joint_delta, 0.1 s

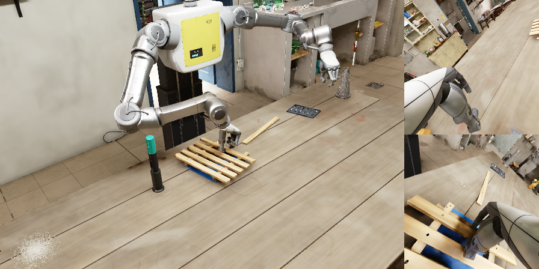R joints 29 47 -55 126 59 -73 -26, 441 -143 31, 5 -22 -97, -9 97 -23, 9, tips 17 33 122, 18 68 123, 7 48 67, -11 47 60. L joints 9 76 -16 127 63 -57 20, 537 396 203, 1 0 -100, -90 43 -1, 25, tips 15 -22 122, 17 -79 124, 7 -47 80, -11 -44 71. Torso joints 753. Base. Camera 1455 -977 876, -71 50 -50, 61 79 -7

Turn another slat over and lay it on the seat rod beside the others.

R500500500500500500500491t499502499i500498499m500500500r500500500 L500500500500500500500501t500500500m500500500r500500500 B500500500
